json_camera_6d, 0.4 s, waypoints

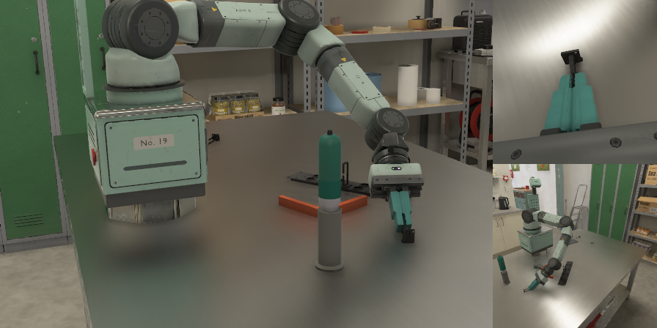R 288 109 1207, 1 79 -61, -100 3 2, 4. Camera 449, -3 -96 -26
{"arm": {"position": [0.288, 0.109, 1.207], "rotation": [-0.033, -0.607, -0.794, -0.999, 0.027, 0.021], "gripper": 0.004}}

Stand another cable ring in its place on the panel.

{"arm": {"position": [0.288, 0.094, 1.212], "rotation": [-0.069, -0.556, -0.829, -0.997, 0.058, 0.044], "gripper": 0.000}}
